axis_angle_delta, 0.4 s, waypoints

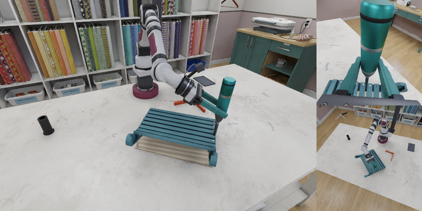R 594 59 228, 56 69 -47, 78 -63 0, 38. Camera 926 -336 564, -75 35 -56, 42 91 0

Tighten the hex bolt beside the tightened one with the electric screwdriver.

position: -0.1 0.1 0.1; rotation: 0.19 0.00 0.98 0.4; gripper: 0.0
